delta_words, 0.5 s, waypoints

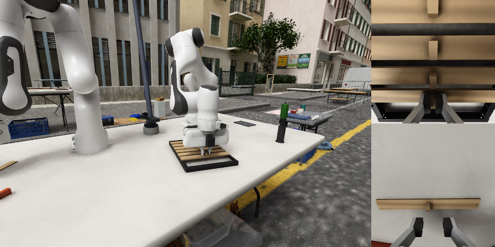R -713 294 583, 0 100 0, -1 0 100, 30. L 93 317 731, 0 100 0, 96 0 29, 7. Camera 355, 0 25 97, 100 -2 0

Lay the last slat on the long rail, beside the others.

R right 6 down 27 near 10 ccw 1 L down 1 tipaway 0 close 7
